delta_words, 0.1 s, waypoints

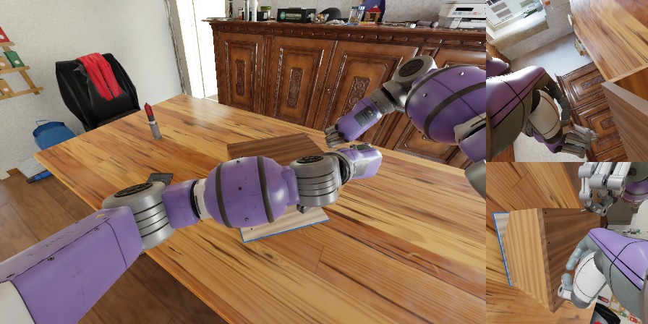R 262 308 485, -24 74 63, -73 29 -62, 1, tips 18 35 107, 18 59 108, 6 43 74, -10 40 66. L 257 282 380, 22 24 95, -97 0 22, 0, tips 18 -40 106, 19 -53 108, 6 -44 70, -10 -41 62. Base. Head 7 39. Camera 564, 0 63 77, 100 0 0

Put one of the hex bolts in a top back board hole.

R right 0 open 1t499500499i500500501m500500500r500500500 L left 1 down 1 away 1 tipaway 0 open 1t500499499i500502499m500500500r500500500 B498486509
